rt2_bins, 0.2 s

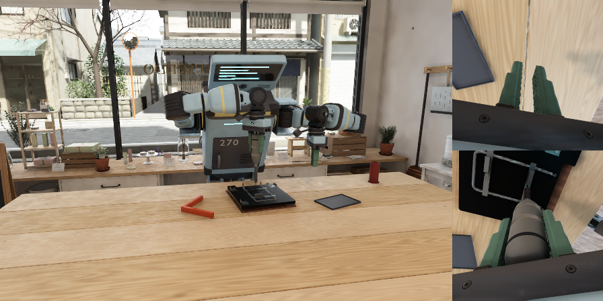R 438 6 957, 0 0 -100, -82 -57 0, 37. L 427 260 883, 0 0 -100, -99 17 0, 15. Base. Camera 1572 -287 1201, -97 15 -21, 15 99 -1

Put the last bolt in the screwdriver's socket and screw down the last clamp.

0 128 128 121 128 128 128 193 128 128 128 128 128 128 221 128 128 128
